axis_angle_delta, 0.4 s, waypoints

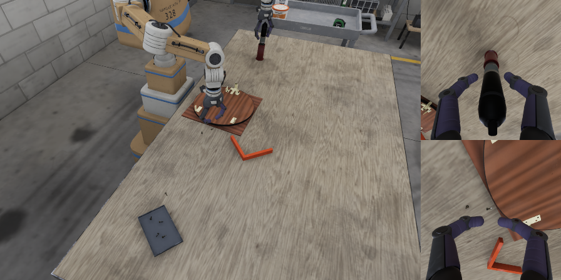R 456 -393 50, 0 0 -100, 56 83 1, 22, tips 0 -20 131, 0 19 131. L 489 299 146, 4 -2 -100, 64 77 0, 48, tips 0 33 146, 0 -32 147. Base. Camera 766 -1212 824, -26 65 -71, 93 37 1

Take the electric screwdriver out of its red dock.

right position: 0.0 0.0 0.0; gripper: 2.3; thumb: 0.0 0.0 0.0; index: 0.0 0.0 0.0
left position: 0.0 0.1 -0.3; rotation: 0.48 0.46 -0.75 0.7; gripper: 4.0; thumb: 0.0 -0.4 -0.1; index: 0.0 0.6 -0.2
base: 0.0 0.1 0.0
